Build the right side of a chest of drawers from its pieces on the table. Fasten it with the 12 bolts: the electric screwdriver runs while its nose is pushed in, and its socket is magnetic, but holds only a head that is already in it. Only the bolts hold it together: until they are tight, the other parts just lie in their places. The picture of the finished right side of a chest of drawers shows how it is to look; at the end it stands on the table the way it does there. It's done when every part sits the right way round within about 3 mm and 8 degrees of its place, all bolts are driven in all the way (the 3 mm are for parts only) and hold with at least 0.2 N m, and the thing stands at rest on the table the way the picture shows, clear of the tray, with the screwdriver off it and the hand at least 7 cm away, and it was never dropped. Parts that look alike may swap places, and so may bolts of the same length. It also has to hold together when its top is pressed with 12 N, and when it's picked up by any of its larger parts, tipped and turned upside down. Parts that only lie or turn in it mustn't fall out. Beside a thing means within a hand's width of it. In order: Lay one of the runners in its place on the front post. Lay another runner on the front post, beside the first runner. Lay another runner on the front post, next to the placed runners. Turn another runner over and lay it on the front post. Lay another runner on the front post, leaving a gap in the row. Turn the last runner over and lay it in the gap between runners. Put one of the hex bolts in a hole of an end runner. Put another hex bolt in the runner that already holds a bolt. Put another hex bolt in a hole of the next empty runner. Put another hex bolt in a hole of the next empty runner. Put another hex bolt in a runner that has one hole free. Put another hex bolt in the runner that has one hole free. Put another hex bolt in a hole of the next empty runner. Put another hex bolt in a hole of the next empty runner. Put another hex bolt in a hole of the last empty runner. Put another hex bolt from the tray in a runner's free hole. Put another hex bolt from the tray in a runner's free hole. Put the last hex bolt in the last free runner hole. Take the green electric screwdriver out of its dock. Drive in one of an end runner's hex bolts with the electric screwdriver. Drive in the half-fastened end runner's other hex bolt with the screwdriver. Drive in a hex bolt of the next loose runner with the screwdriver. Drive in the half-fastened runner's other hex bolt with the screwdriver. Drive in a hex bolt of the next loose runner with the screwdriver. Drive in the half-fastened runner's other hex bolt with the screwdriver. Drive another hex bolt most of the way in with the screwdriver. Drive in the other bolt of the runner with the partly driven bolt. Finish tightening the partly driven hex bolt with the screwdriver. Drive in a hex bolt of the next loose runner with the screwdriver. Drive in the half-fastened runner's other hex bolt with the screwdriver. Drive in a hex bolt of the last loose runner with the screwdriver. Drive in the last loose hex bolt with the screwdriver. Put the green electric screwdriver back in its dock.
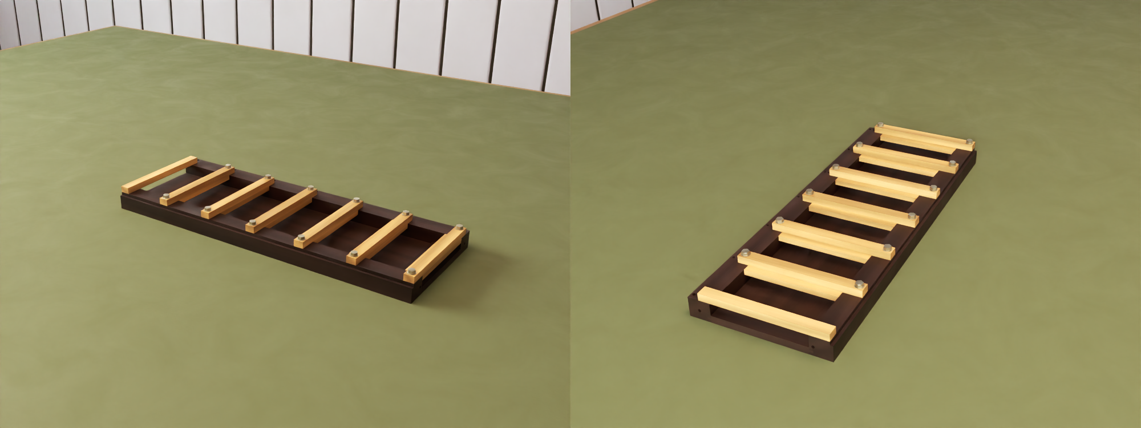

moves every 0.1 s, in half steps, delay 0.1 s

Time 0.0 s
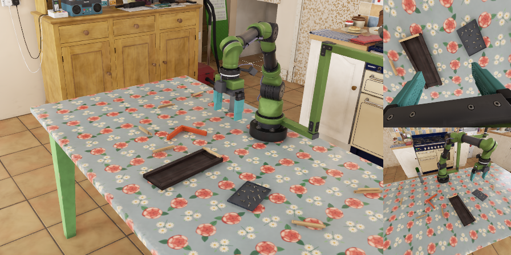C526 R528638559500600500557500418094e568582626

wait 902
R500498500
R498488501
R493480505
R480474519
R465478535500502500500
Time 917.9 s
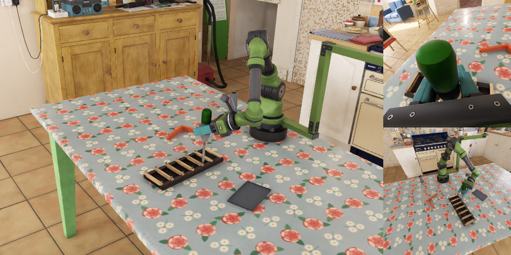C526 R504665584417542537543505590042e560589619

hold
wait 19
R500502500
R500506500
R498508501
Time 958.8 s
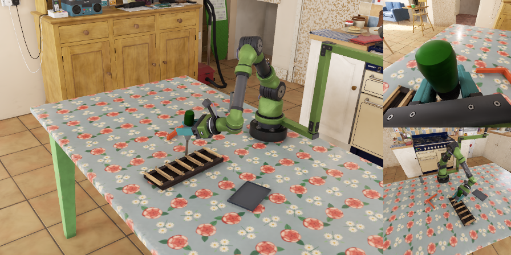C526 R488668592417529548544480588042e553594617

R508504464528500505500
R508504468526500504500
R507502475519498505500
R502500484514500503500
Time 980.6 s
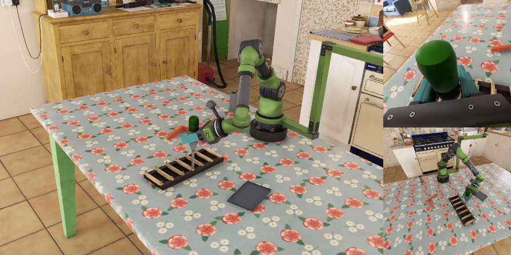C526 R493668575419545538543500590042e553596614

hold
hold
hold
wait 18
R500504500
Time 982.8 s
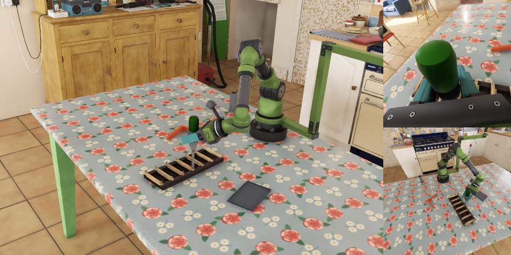C526 R493668575419545538543500590042e553596614

R500508500
R500510500
hold
R500508500
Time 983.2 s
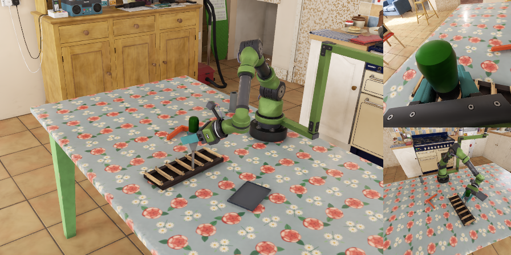C526 R493669575419545538543500590042e553597613

hold
hold
R500508500
hold
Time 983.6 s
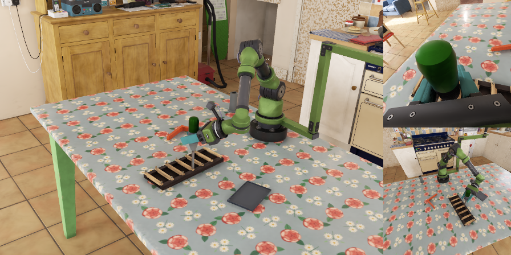C526 R493669575419545538543500590042e553597613

hold
hold
hold
hold
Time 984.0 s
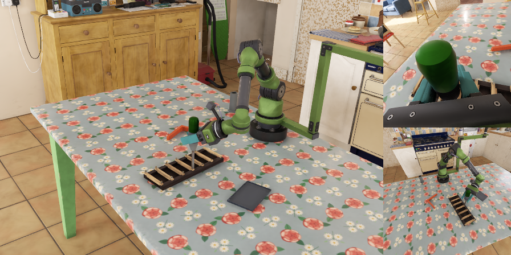C526 R493669575419545538543500590042e553597613

hold
hold
hold
hold
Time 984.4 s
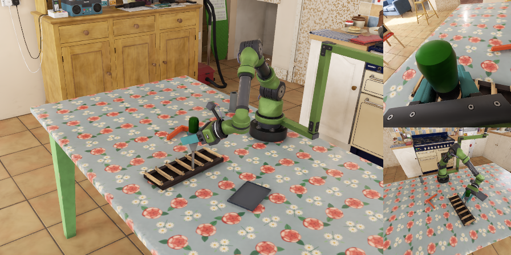C526 R493669575419545538543500590042e553597613

hold
R500506500
hold
hold
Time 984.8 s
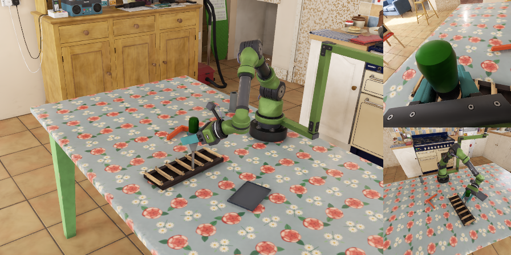C526 R493669575419545538543500590042e553597613

R500506500
hold
hold
hold
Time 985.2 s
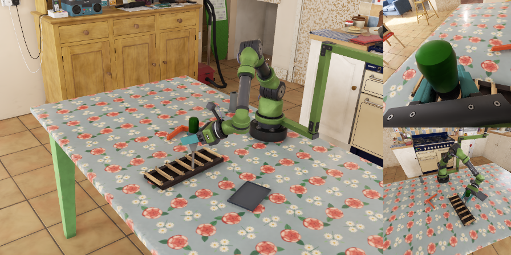C526 R493669575419545538543500590042e553597613

hold
hold
hold
hold
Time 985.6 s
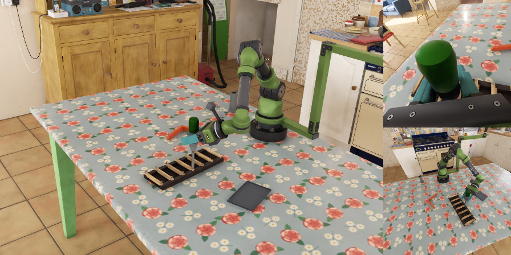C526 R493669575419545538543500590042e553597613

hold
hold
hold
hold
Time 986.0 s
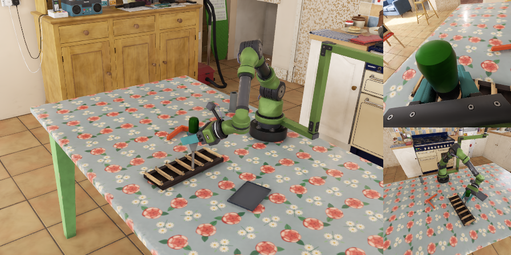C526 R493669575419545538543500590042e553597613

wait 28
R499502503499500498500
R496496506496500495500
R489498511490500491500
R486504517485500485500
R481510521481500482500e475484550
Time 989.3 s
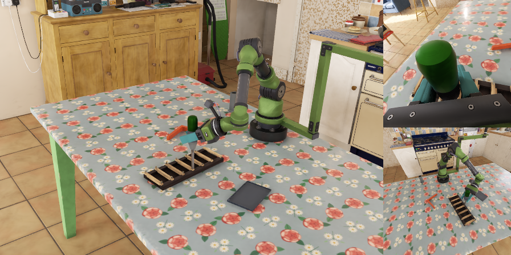C526 R491669576421549536543502590042e552595616

R478512525478500479500
R477516527476500480500
R479518526476500480500
R482516523479500481500
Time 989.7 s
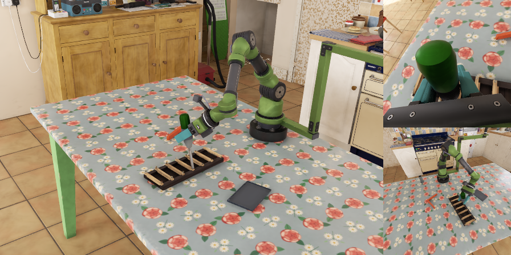C526 R487672581430567526544511589042e547591628

R484514520481500482500
R487508514486500487500
R491504510492500491500
R493492505
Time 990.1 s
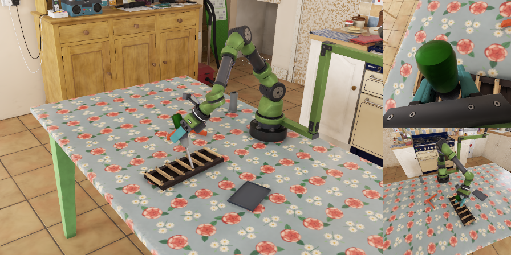C526 R484675585439578516546518587042e544589637

R497478503503500501500
R492464506512500508500
R485454511523500518500
R481454512533498525500
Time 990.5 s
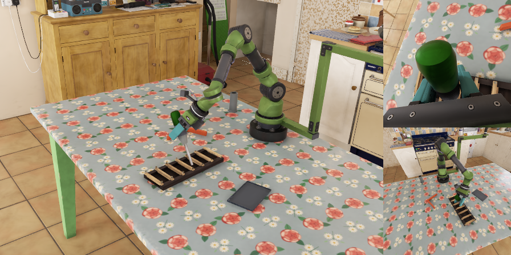C526 R482672586440578517546516588042e545588637

R480464515540498527500
R481476512537500526500
R486488508529500522500
R492498506520498517500
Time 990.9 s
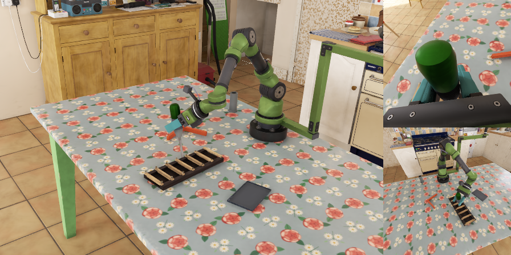C526 R478664589427558534543501590042e548590629

R495502504513498510500
R496506502509500505500
R498508501
hold
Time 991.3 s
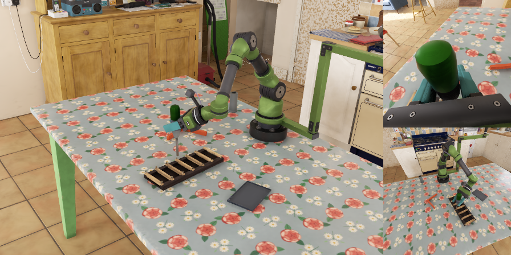C526 R476664590421547540542494590042e548592624

R501502502500500500500
R500500500
hold
hold
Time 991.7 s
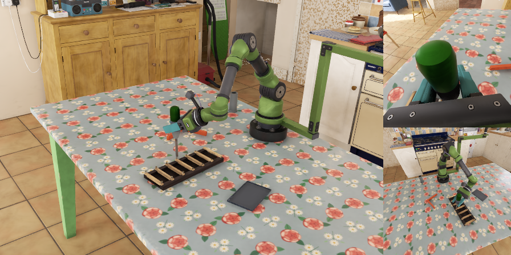C526 R476665590421547540543494590042e548593624

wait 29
R500500500
R500504500e493504503
R499508503
R499508503
R500504500
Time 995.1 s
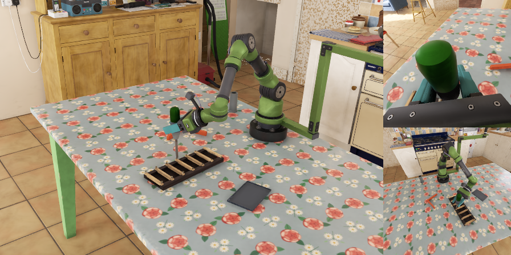C526 R476666590421547540543494590042e547593624

hold
R500502500
hold
hold
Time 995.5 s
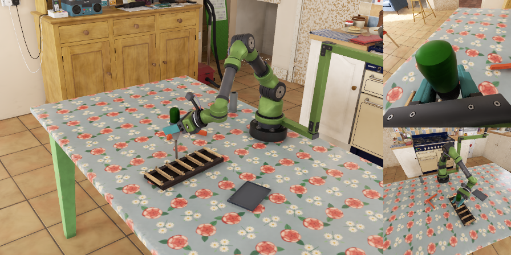C526 R476667590421547540543494590042e546594624

hold
hold
hold
hold
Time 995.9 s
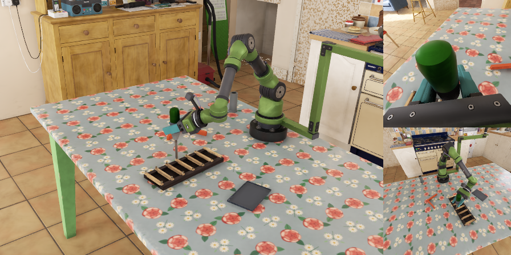C526 R476667590421547540543494590042e546594624

hold
hold
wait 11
R500504500
R500508500
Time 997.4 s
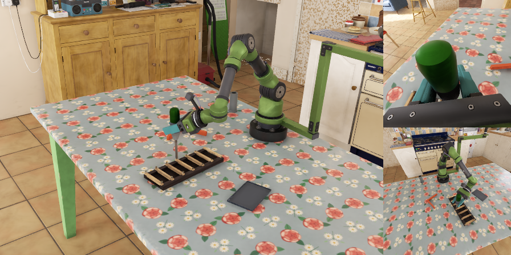C526 R476667590421547540543494590042e546594624

R500510500
R500510500
R500510500
R500508500
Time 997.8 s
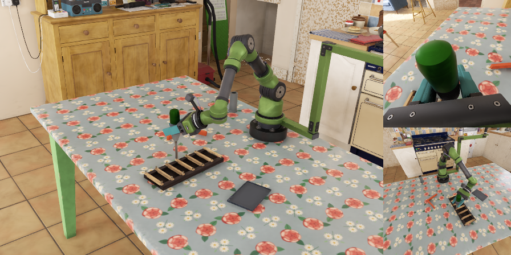C526 R476668590421547540543494590042e546594624

R500508500
hold
hold
hold
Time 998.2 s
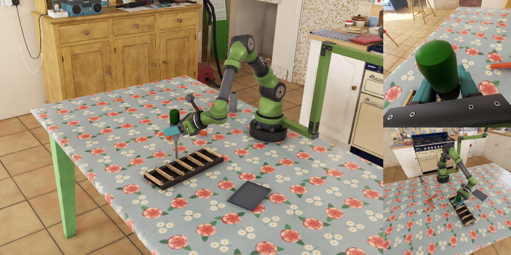C526 R476668590421547540542493590042e546594624

hold
hold
hold
hold
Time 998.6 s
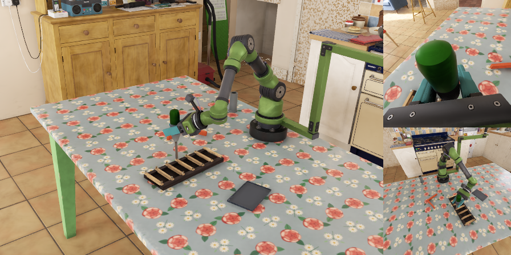C526 R476668590421547540542493590042e546594624

hold
hold
hold
hold
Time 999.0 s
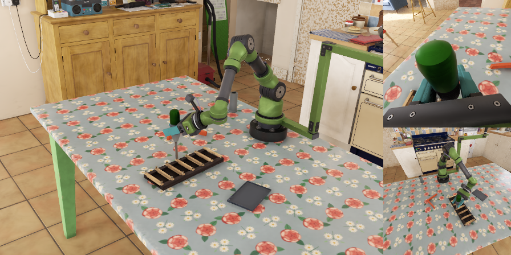C526 R476668590421547540542493590042e546594624

hold
hold
hold
hold
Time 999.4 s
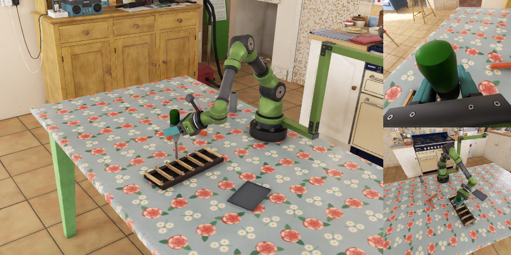C526 R476669590421547540542493590042e546594623

hold
hold
hold
hold
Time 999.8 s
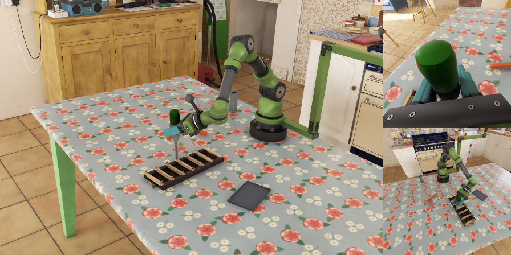C526 R476669590421547540542493590042e546594623

hold
hold
hold
hold
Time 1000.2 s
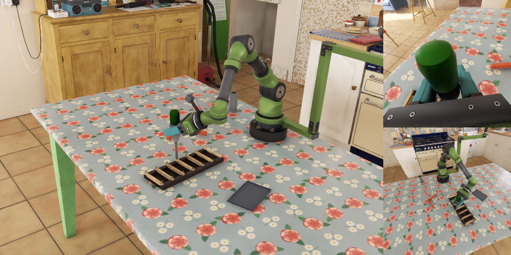C526 R476669590421547540542493590042e546594623

hold
hold
hold
hold
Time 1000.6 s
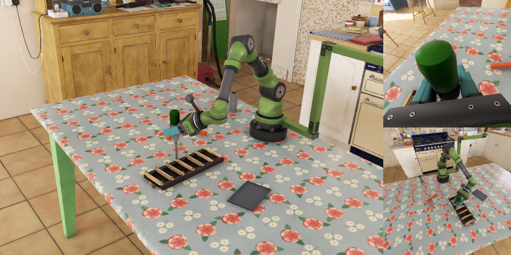C526 R476669590421547540542493590042e546594623

hold
hold
hold
hold
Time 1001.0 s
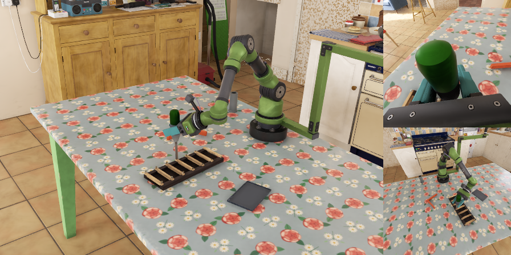C526 R476669590421547540542493590042e546594623

hold
hold
hold
hold
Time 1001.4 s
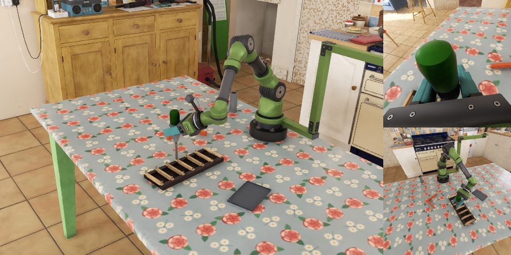C526 R476669590421547540542494590042e546595623

hold
hold
hold
hold
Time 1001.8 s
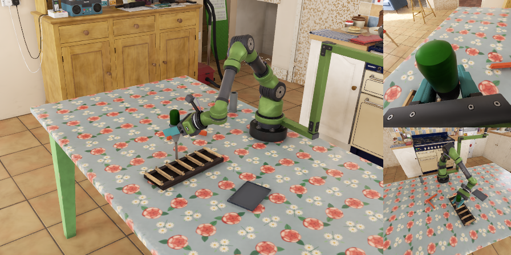C526 R476669590421547540542494590042e546595623

hold
hold
hold
hold
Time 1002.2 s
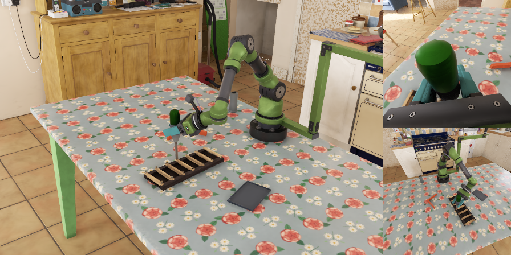C526 R476669590421547540542494590042e546595623

R500504500
R500506500
R500510500
R501508502498500501500
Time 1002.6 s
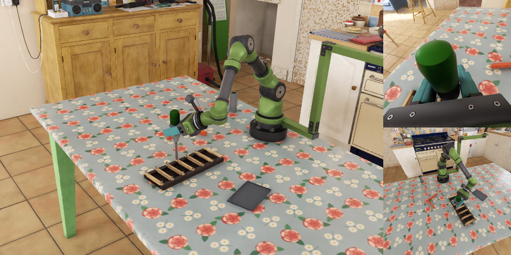C526 R476669590421547540542494590042e546595623

R501506502497500503500
R501506502
R501506502497500503500
R502506504
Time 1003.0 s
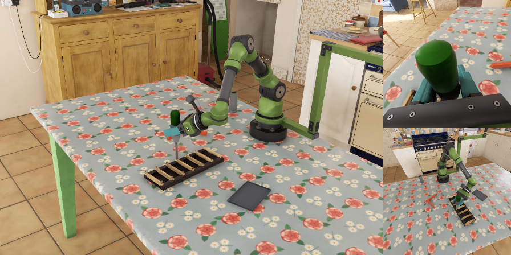C526 R476669591421546540542495590042e546594623

R502506504495500504500
R502506504
R502506504496502502500
R502506504496504502500
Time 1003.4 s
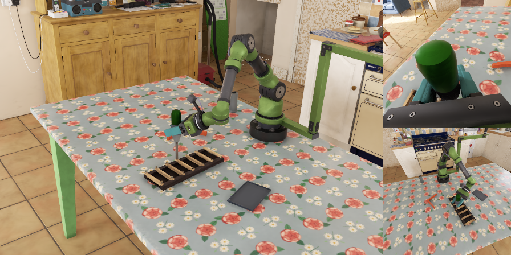C526 R477669591419545538542498591042e546594624

hold
R503508501499500503500
hold
R500508500498500501500
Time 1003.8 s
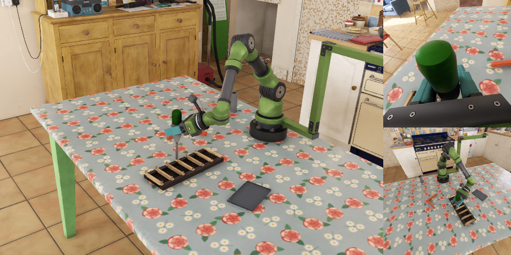C526 R477669591419545539543499590042e546594624

hold
hold
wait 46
R497502499501500497500
R496496495504500494500
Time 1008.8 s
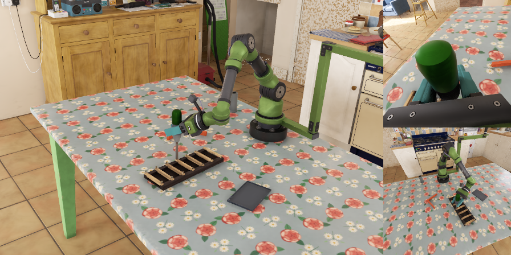C526 R477669592419545539543499590042e546594624

R489498489509500490500
R484502483515500485500
R478506479519500479500
R476508475521500478500
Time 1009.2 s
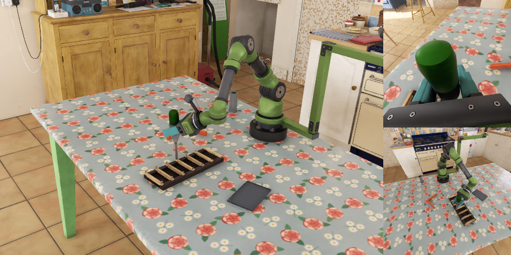C526 R475669589423548542543489590042e545596622

R476510473521500478500
R474512474521498478500
R476512475519498479500
R478510479516500482500
